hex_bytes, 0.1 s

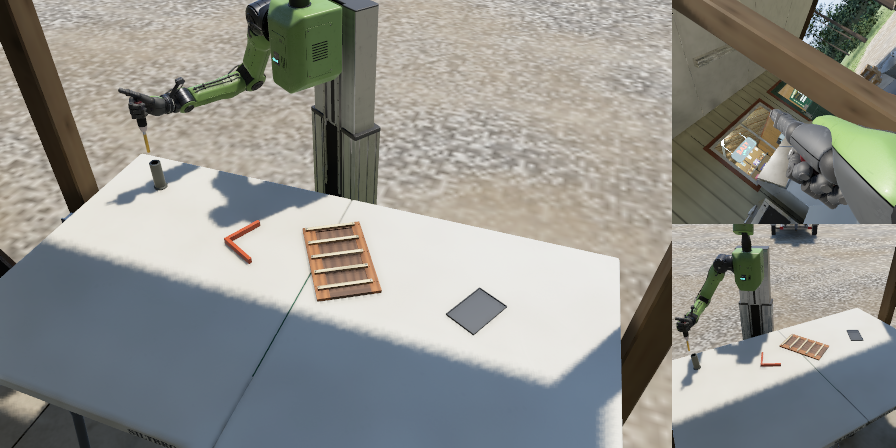R -640 871 1559, -5 -13 -99, -99 -15 7, 0, tips 66 95 80, 22 34 63, 5 31 58, -11 29 55. Base. Camera 1197, -1 65 76, 100 1 0

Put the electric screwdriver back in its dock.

7CC7F78097DF80B82EFFF800800800800800800800800800800800800800800800
